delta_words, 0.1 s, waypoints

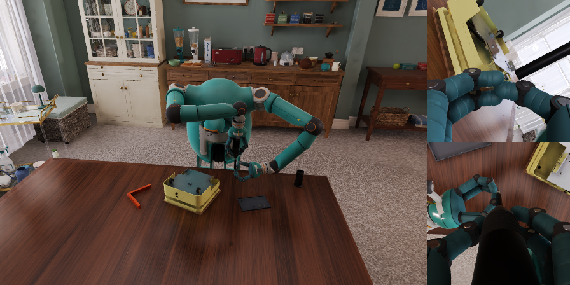R 120 698 1255, -2 100 2, -100 -2 1, 22, tips 0 -20 146, 12 21 146, -12 17 147. L 114 821 1252, -97 1 -25, -15 -83 54, 0, tips 0 4 129, 12 -3 130, -12 -3 130. Base. Camera 922, 0 46 89, 100 -1 0

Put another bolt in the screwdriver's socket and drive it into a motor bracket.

R up 1 away 1 tipnear 1 close 15t500531484i500471485m500479491 L up 5 away 2 tipaway 0t500496497i500505497m500503498 B500500500
